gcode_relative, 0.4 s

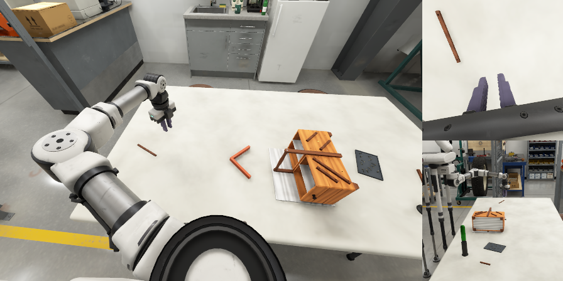R 768 264 132, -1 0 -100, 88 -47 -1, 19. Base. Head 5 49. Camera 248 7 661, 65 6 -76, 9 -100 0

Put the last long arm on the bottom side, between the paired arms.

G91 G1 X14.6 Y54.1 Z-39.1 A-0.3 B-0.3 C1.0 S18.9
